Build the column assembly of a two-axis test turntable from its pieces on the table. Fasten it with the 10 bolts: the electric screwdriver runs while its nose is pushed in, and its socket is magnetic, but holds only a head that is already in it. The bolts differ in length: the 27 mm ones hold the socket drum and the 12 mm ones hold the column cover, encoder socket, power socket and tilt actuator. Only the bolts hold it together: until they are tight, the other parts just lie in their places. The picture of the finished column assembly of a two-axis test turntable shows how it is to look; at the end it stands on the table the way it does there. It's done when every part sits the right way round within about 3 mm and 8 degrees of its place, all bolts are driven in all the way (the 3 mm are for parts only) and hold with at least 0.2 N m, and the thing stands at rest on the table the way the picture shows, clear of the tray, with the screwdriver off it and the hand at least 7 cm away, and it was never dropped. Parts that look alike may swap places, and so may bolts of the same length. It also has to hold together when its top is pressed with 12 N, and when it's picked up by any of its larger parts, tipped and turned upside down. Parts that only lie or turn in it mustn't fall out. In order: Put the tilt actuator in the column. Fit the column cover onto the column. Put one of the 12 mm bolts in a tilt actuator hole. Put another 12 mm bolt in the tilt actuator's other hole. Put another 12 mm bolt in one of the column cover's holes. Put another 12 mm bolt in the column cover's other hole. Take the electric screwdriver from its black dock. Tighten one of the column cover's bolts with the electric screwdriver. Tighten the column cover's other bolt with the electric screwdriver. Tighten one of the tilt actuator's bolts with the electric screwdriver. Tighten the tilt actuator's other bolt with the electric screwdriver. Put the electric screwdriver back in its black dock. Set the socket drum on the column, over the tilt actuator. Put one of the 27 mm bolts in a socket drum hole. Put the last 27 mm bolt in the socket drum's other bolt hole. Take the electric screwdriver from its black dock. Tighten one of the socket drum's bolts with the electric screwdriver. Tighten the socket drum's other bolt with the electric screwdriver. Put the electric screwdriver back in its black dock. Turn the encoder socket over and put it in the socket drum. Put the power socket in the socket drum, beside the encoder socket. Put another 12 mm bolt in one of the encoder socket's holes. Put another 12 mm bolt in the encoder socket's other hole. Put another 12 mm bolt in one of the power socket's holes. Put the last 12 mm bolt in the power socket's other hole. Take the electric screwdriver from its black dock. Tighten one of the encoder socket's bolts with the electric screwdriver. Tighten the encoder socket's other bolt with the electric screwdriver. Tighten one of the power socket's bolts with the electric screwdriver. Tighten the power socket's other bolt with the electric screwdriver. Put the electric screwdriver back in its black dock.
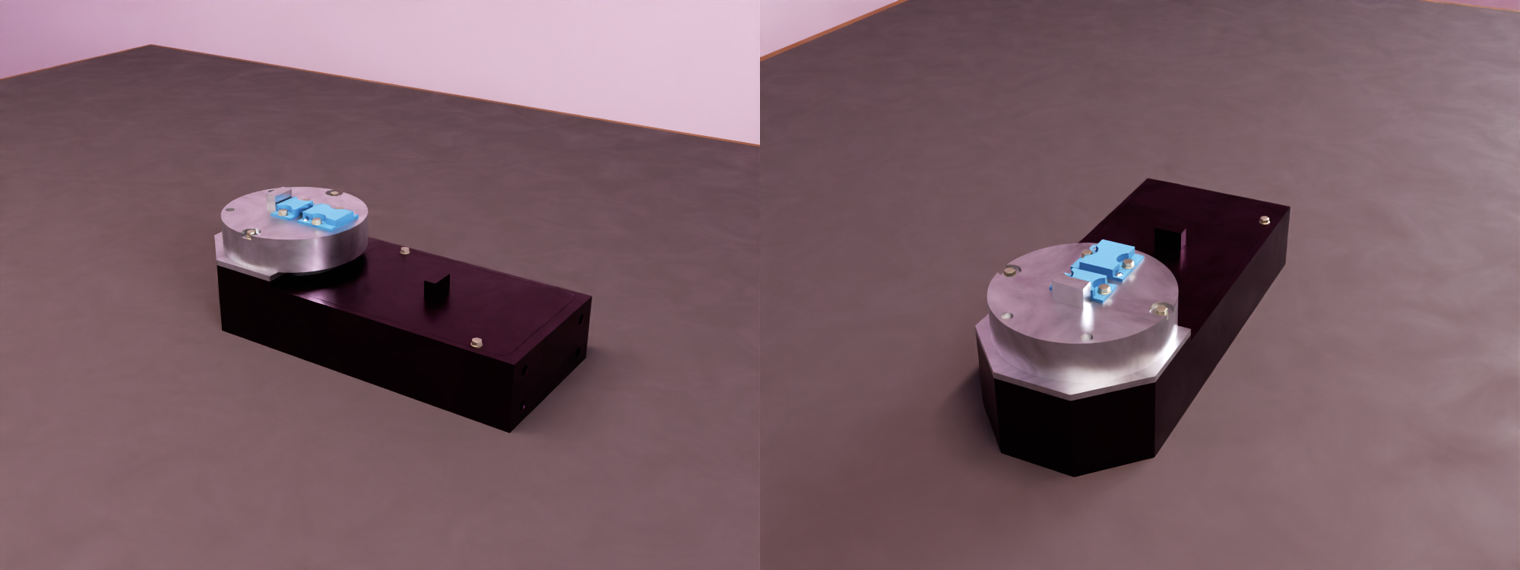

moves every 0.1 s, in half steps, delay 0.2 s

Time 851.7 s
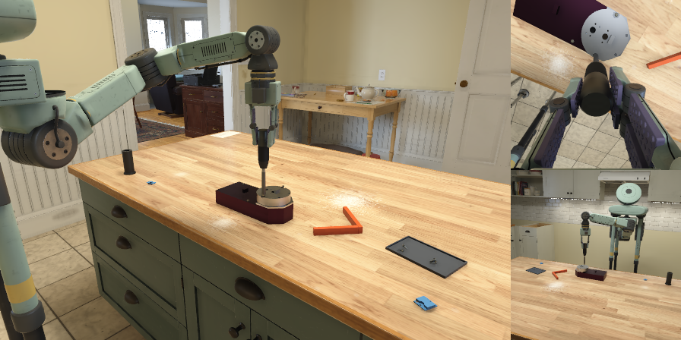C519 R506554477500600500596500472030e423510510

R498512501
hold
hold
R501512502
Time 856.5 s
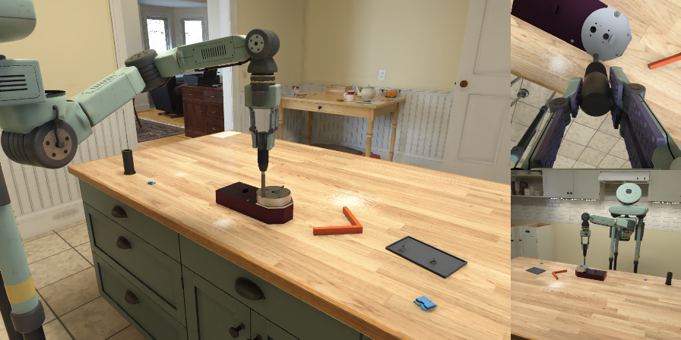C519 R506556477500600500596500472030e423511510

hold
hold
hold
hold
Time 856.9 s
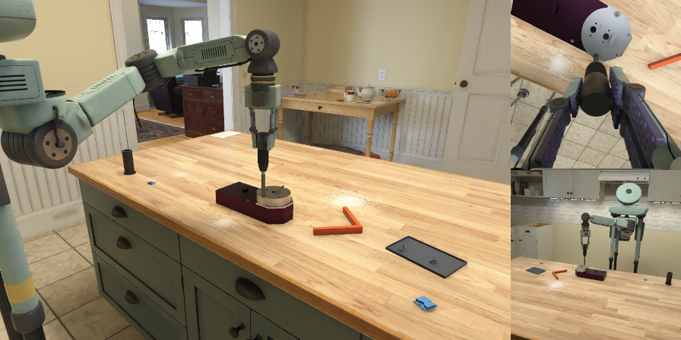C519 R506556477500600500596500472030e423511510

hold
hold
R501510502
hold
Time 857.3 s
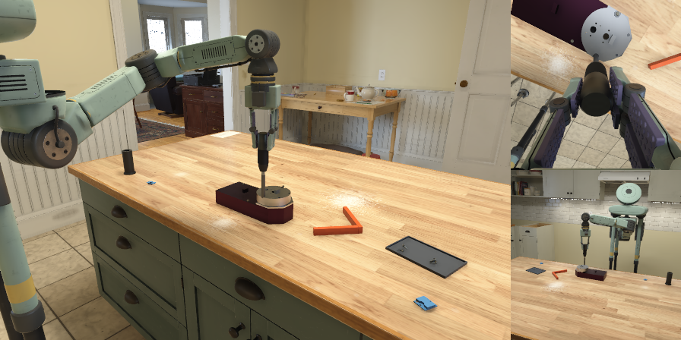C519 R506556477500600500596500472030e423511510

hold
hold
hold
hold
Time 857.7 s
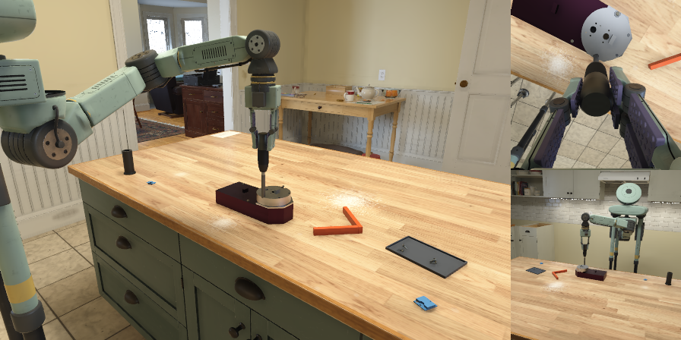C519 R506556477500600500596500472030e423511510

hold
hold
hold
hold
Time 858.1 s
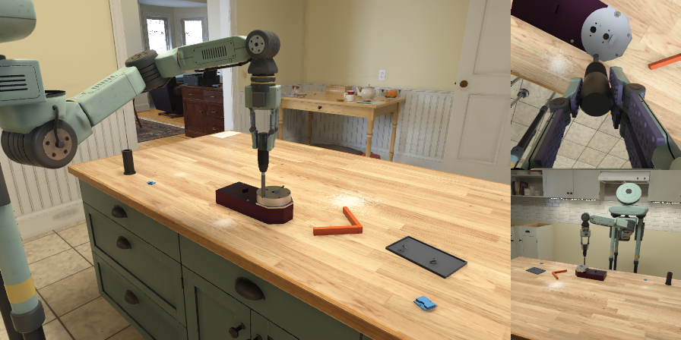C519 R506556477500600500596500472030e423511510

hold
hold
hold
hold
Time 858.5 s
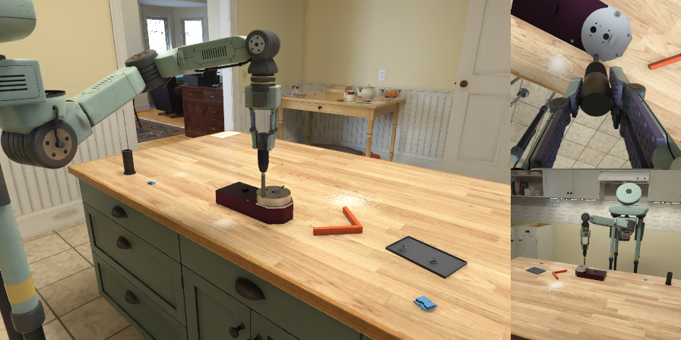C519 R506556477500600500596500473030e423511510

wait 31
R501500502
R501492502
R501486502
R502480503
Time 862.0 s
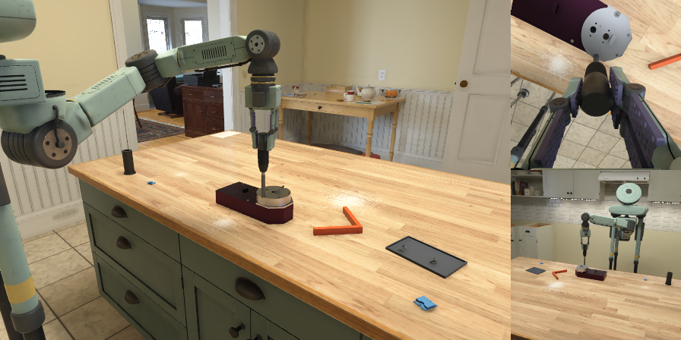C519 R506556477500600500596500472030e423511510

R508468507
R517468515
R533478532
R546490548
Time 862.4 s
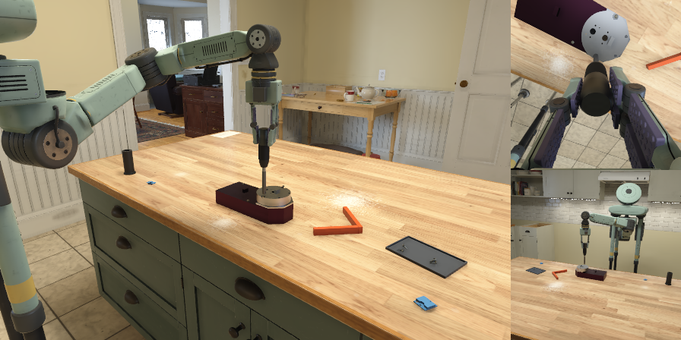C519 R506552478500600500596500473030e423509509

R548498551
R545504544500500500500
R531504529
R518506516
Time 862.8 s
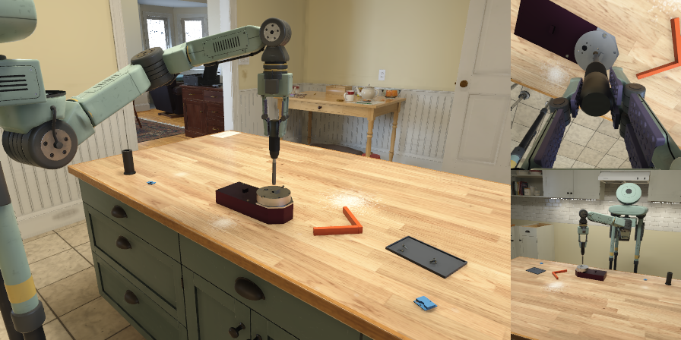C519 R515549487499600500596500472030e429509506

R509506508
R504506505
R501502502
hold
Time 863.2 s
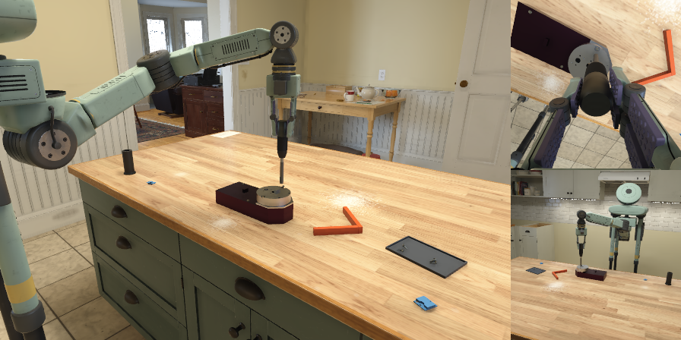C519 R520551491499600500596500472030e433511504

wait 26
R501500502
R502502506
R505504509
R506504511
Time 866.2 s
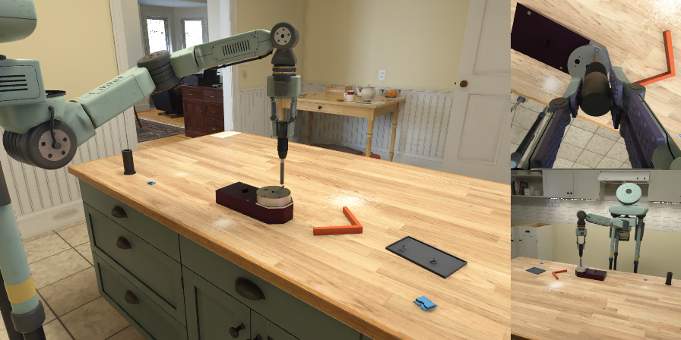C519 R520551492500600500596500472030e433511504

R505504509
R502504506
R500504503
R500506500
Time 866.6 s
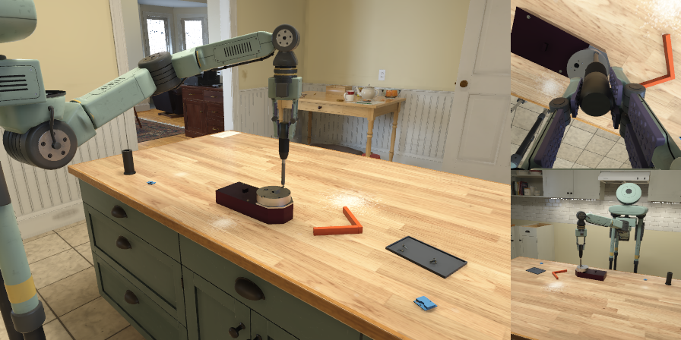C519 R521553494499600500596501472030e434512504

R500506500
R500506500
R500510500
R500512500
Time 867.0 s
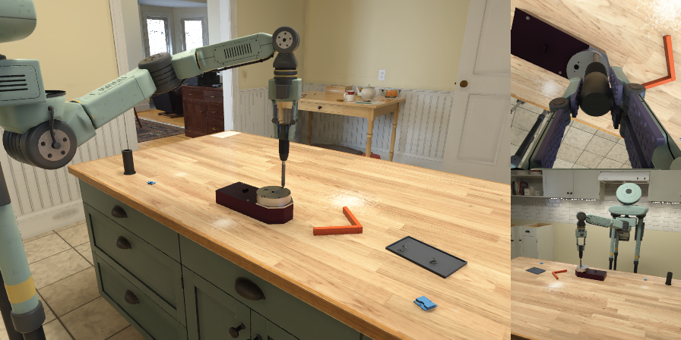C519 R521553494500600500596500472030e434513504

R500512500
R498512501
R498512501
hold
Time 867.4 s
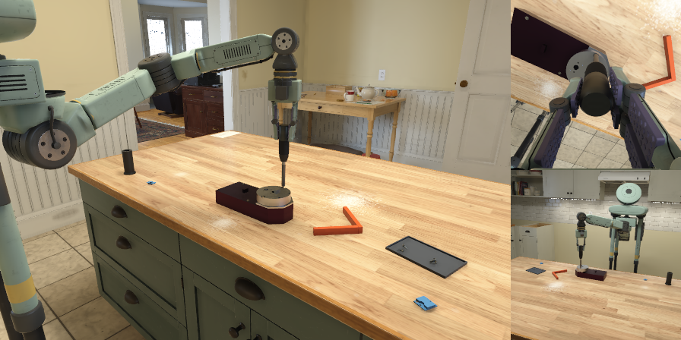C519 R521554494500600500596500472030e433513504

R501510502
hold
hold
hold
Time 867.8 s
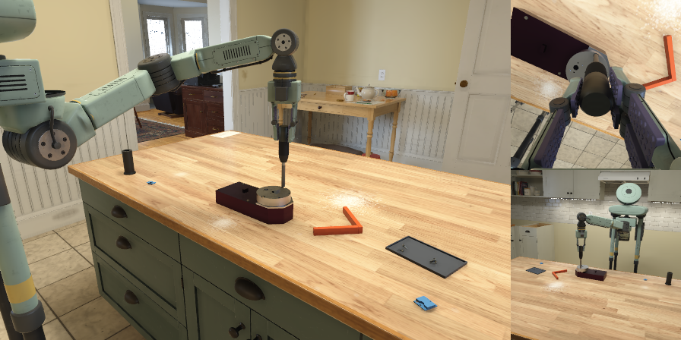C519 R521555494500600500596500472030e433513505

hold
R500508500
hold
hold
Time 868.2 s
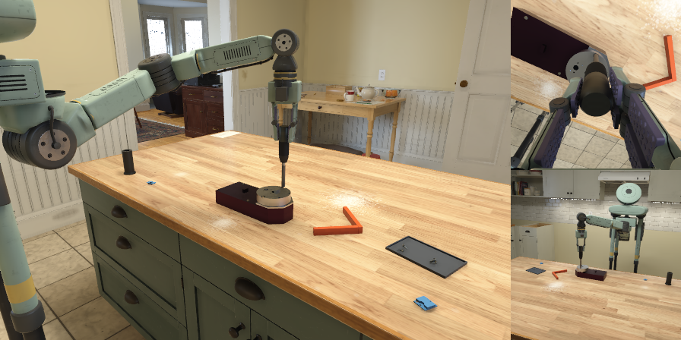C519 R521555494500600500596500472030e433513505

hold
hold
R501508502
hold
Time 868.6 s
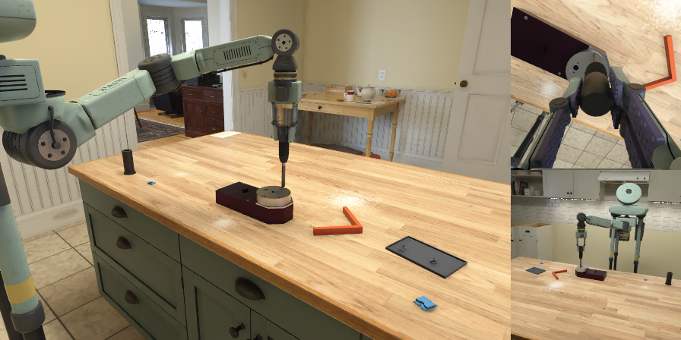C519 R521555494500600500596500472030e433513505

hold
hold
hold
R500508500
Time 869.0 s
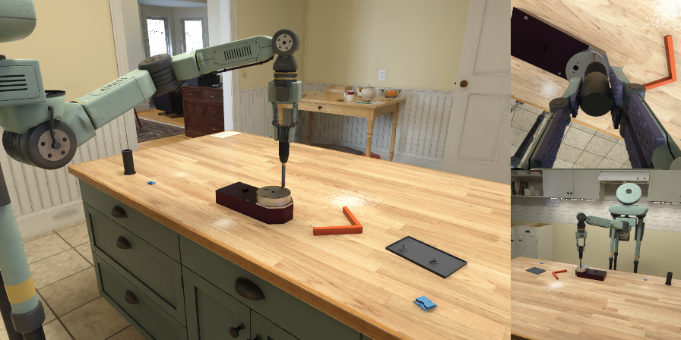C519 R521555494500600500596500472030e433513505

hold
hold
R500508503
hold
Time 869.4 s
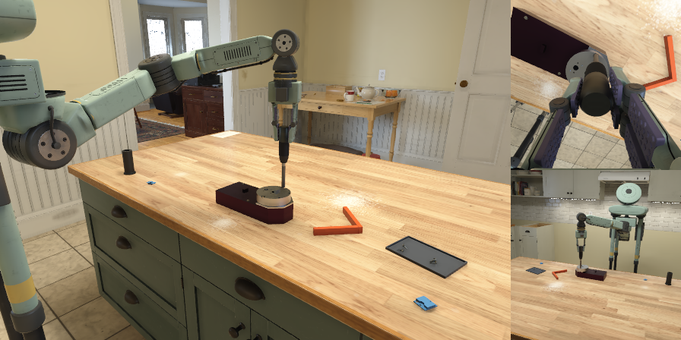C519 R521555494500600500596500472030e433513505

R501510502
hold
hold
hold
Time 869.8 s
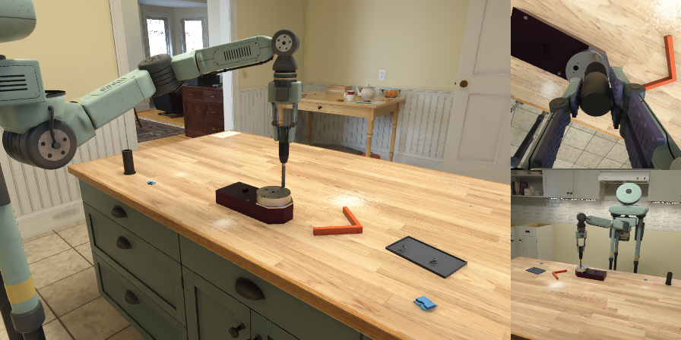C519 R521555494500600500596500472030e433513505

R500508500
hold
hold
hold
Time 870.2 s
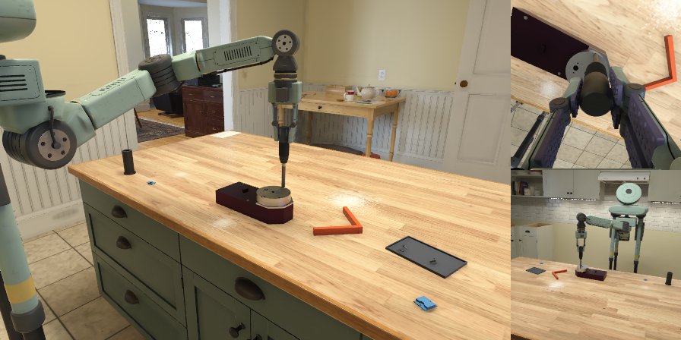C519 R521555494500600500596500472030e433514505

hold
R500510500
hold
hold
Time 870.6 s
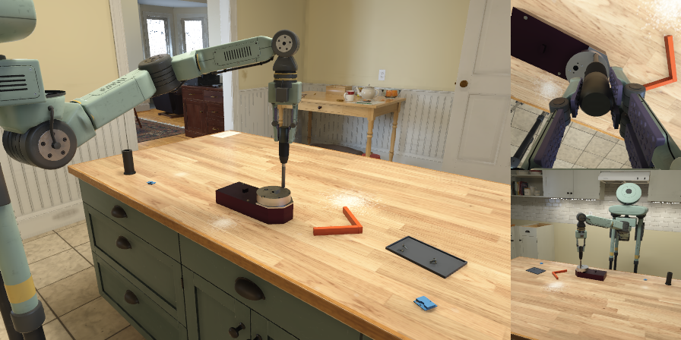C519 R521556494500600500596500472030e433513505

R500508503
hold
hold
hold
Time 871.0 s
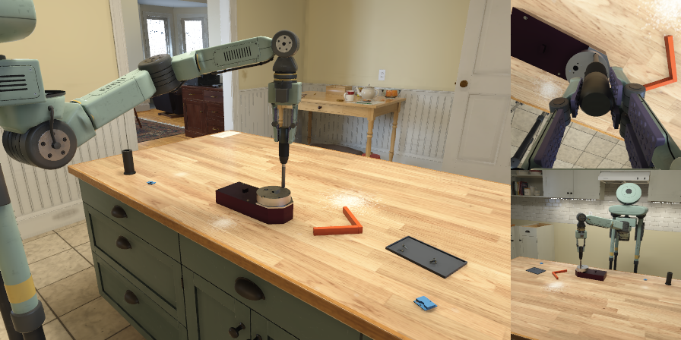C519 R521556494500600500596500472030e433514505

hold
hold
hold
hold
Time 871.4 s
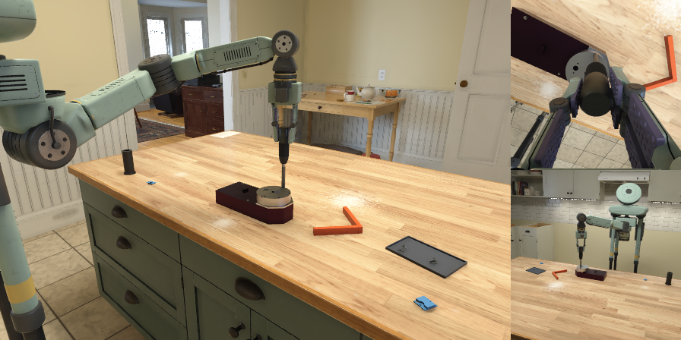C519 R521556494500600500596500472030e433514505

R501508502
hold
R500508500
hold
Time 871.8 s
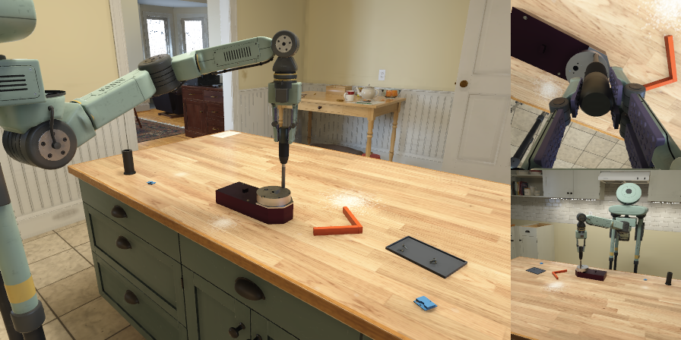C519 R521556494500600500596500472030e433514505

hold
hold
hold
R500508500
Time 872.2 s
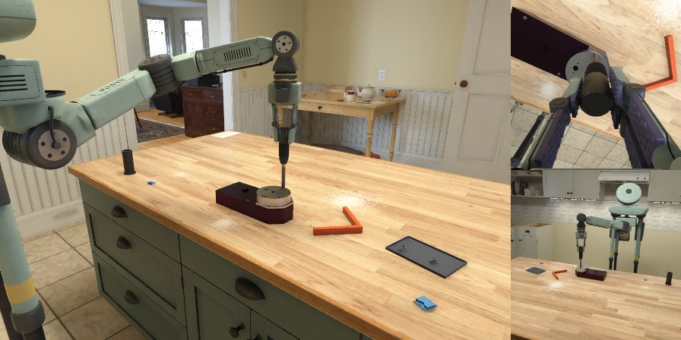C519 R521556494500600500596500472030e433514505

hold
hold
R501508502
hold
